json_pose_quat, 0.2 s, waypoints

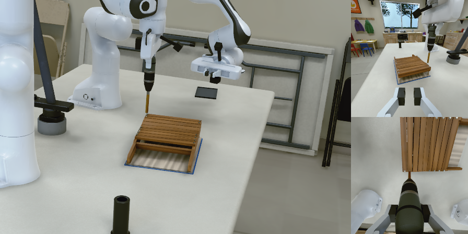R 318 99 270, 0 0 -100, 11 -99 0, 37. L 488 343 194, -20 -98 -7, -98 20 0, 14. Camera 830 -1692 751, -21 92 -34, 97 25 8
{"right": {"position": [0.318, 0.099, 0.270], "rotation": [0.002, -0.998, -0.056, -0.001], "gripper": 0.037}, "left": {"position": [0.488, 0.343, 0.194], "rotation": [0.531, 0.462, -0.566, 0.430], "gripper": 0.014}}

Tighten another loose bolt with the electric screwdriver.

{"right": {"position": [0.318, 0.098, 0.269], "gripper": 0.001}}
